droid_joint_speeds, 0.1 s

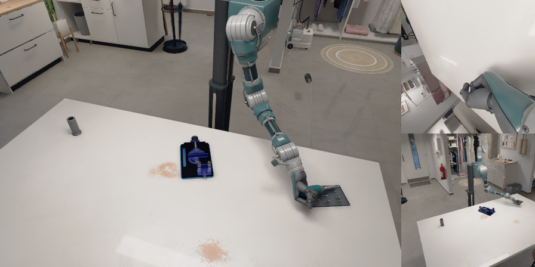R joints 13 -10 46 82 1 -19 138, 558 -464 84, 90 -39 19, 2 -41 -91, 0, tips 36 65 102, 20 39 67, 6 36 69, -9 30 67, -22 30 68. Torso joints 775. Base. Camera 486 -1130 886, -40 63 -66, 84 54 0

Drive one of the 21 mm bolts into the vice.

[0.04, 0.01, 0.01, -0.05, -0.02, 0.01, -0.01, 1.00, 0.000, 0.000, 0.000, 0.000, 0.000, 0.000, 0.000, 0.000, 0.000, 0.000, 0.000, 0.000, 0.000, 0.000, 0.000, 0.000, 0.000, 0.000, 0.00]
